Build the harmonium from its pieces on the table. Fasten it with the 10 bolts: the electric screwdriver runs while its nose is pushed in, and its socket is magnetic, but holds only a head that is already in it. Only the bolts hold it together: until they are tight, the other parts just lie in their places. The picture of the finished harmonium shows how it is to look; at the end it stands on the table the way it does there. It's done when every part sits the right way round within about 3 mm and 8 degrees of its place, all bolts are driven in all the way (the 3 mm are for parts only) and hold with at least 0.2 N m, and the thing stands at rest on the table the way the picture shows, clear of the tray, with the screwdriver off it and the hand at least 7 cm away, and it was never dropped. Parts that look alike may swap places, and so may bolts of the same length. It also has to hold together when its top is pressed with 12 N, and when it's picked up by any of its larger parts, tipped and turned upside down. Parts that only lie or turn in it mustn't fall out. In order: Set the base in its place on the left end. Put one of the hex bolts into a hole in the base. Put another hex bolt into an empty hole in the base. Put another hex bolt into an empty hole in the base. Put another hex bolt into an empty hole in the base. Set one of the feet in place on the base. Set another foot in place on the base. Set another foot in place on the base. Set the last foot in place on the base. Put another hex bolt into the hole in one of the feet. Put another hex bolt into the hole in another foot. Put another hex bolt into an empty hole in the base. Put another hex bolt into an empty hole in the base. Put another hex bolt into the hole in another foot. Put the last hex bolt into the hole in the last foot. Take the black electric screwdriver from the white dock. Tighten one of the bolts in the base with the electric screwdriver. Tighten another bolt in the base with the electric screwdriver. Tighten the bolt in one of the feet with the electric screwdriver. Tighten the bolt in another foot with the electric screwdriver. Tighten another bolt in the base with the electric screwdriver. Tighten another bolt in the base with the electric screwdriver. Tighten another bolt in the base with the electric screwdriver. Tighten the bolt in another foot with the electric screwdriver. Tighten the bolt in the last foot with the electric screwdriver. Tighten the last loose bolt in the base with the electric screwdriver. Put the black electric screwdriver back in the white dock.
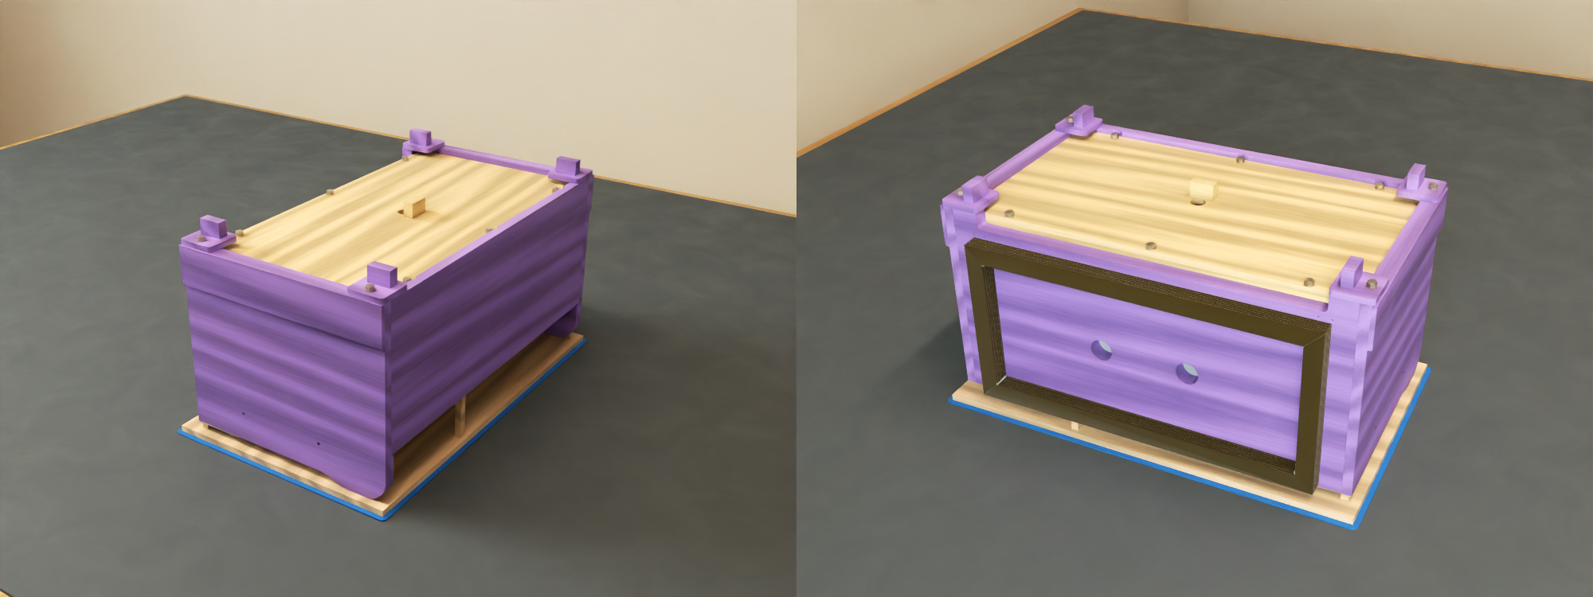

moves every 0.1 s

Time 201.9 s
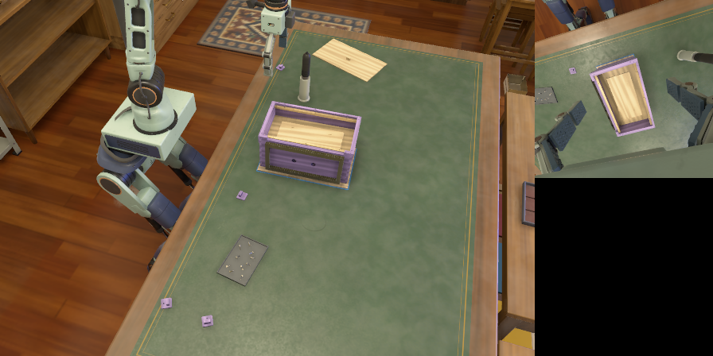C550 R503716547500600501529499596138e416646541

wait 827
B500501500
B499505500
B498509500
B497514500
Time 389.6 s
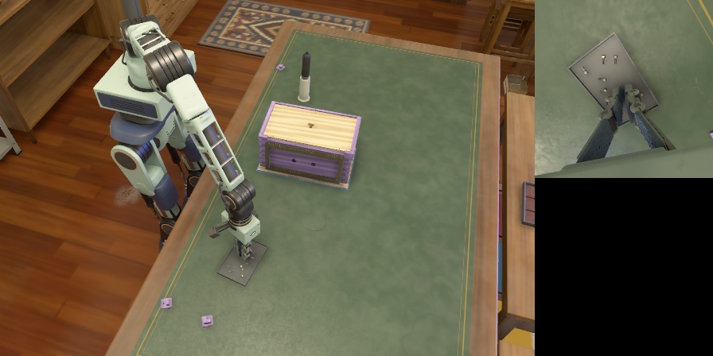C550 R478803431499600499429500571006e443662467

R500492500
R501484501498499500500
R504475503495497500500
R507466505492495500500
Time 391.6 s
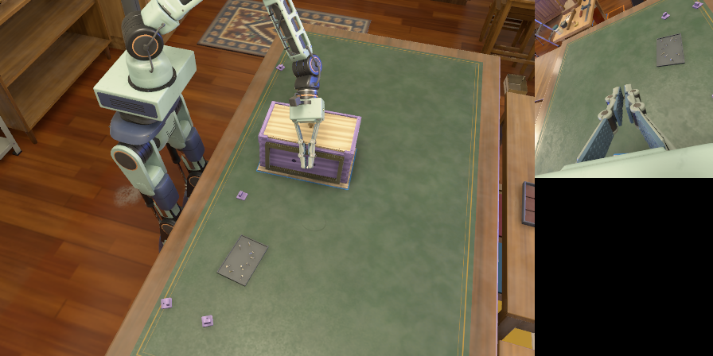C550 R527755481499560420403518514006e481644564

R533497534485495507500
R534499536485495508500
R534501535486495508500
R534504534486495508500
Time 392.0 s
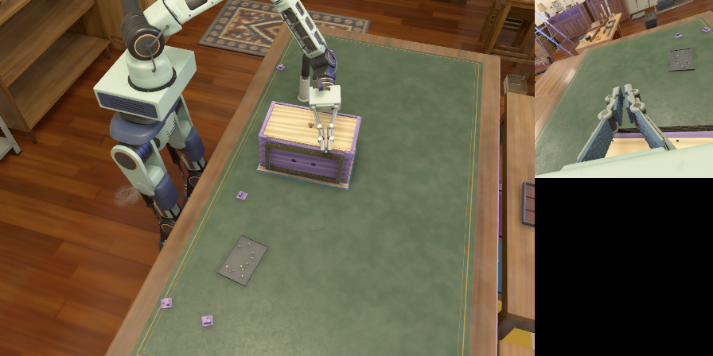C550 R540755494499543410401509505006e485660575

R531506531486496507500
R525508526489497506500
R518510519492498504500
R510511510495499502500
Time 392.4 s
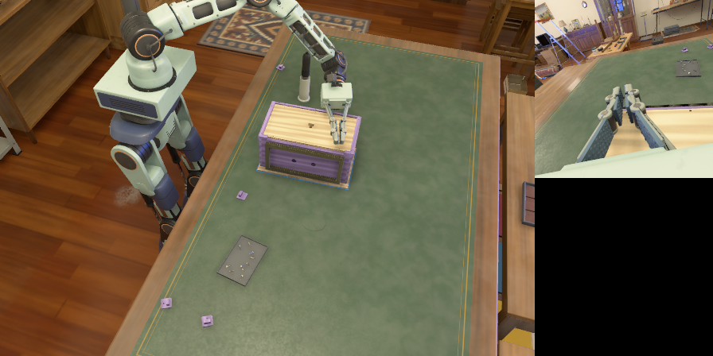C550 R552758507500526404400500501006e489679580

R505511504498499501500
R502508501
R500506501
hold
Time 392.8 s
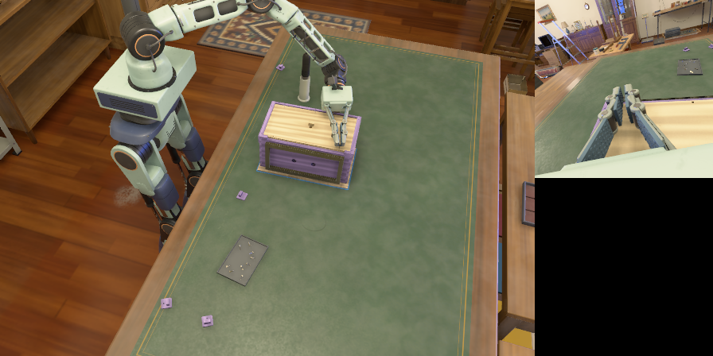C550 R553762508500525403400500500006e490684580

hold
hold
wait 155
R501500500
R501501500
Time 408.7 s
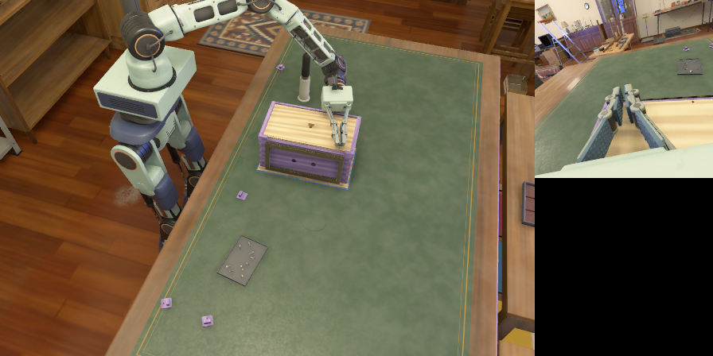C550 R553761508500526403400500500006e490684580

R501502500
R502503500
hold
R501502500
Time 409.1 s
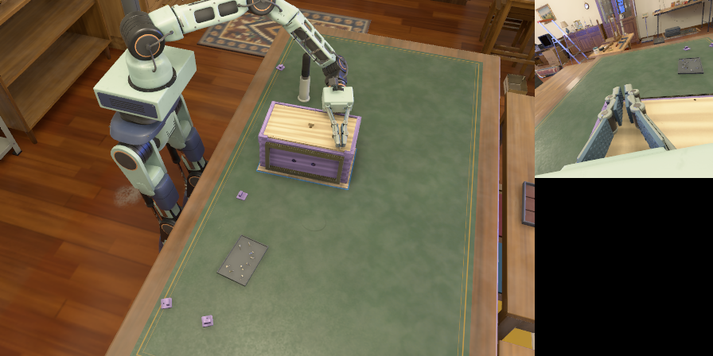C550 R554762508500526403400500500006e490685580

hold
R500501500
R500501499
R501501499
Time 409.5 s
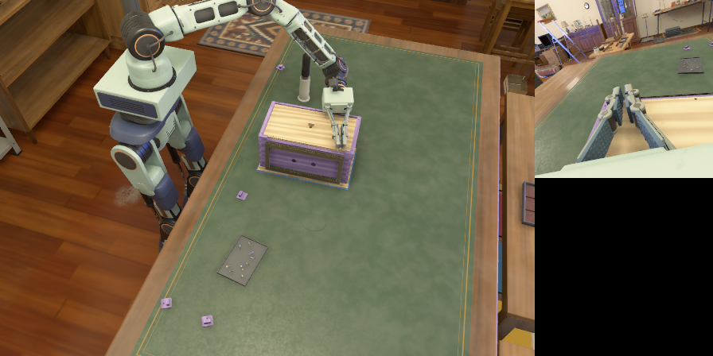C550 R554763507500526403400500500006e490686580

R501501500
R500501502
hold
R499501502
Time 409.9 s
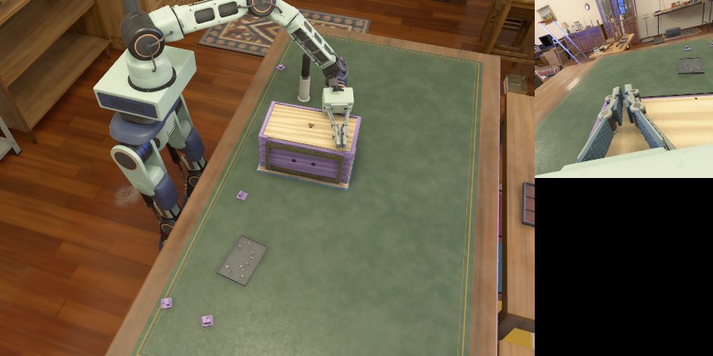C550 R554763508500525403400500500006e490686580

R499501501
R498501500
hold
R499501499
R500501498
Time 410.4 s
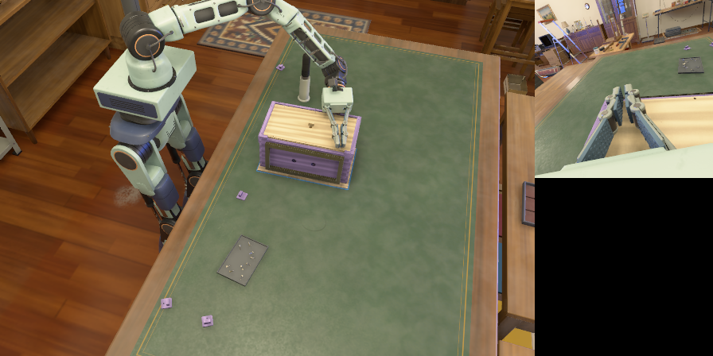C550 R553763508500525403400500500006e490686580

hold
R501502499
hold
R501502500
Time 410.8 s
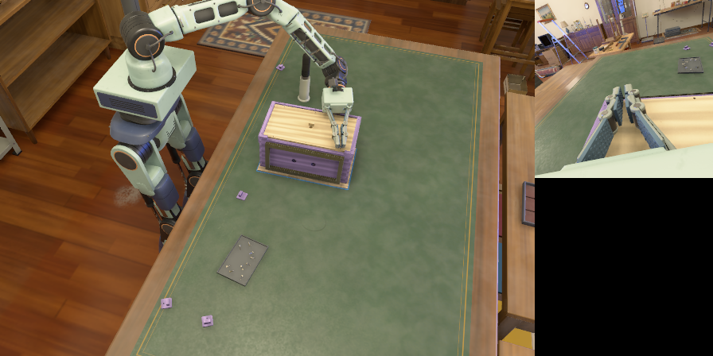C550 R553763508500526403400500500006e490686580

R501502501
hold
hold
hold
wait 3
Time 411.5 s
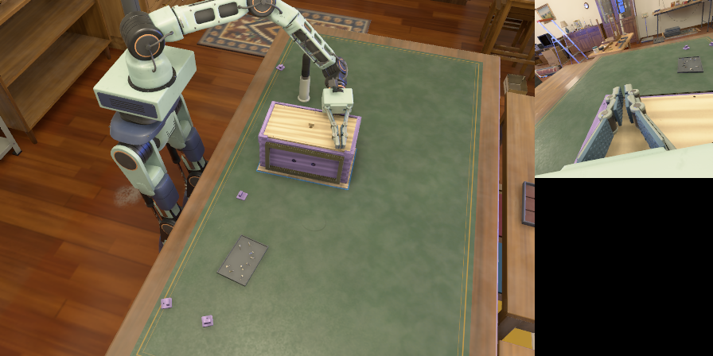C550 R553764508500526403400499500006e490687580

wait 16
R500500500
hold
hold
R500501500
R500501500500500500514
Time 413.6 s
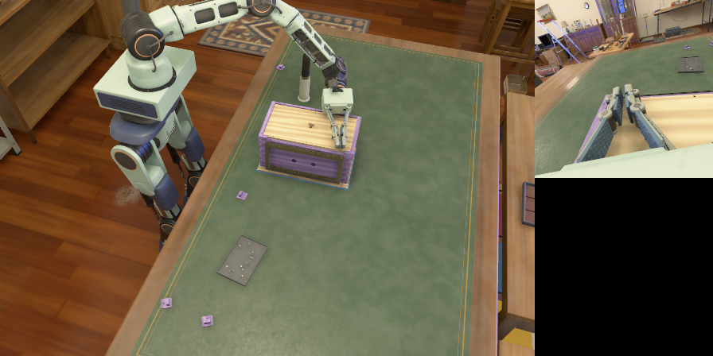C550 R553764508500526403400500500006e490687580

R500501500500500500507
R500500500
hold
hold
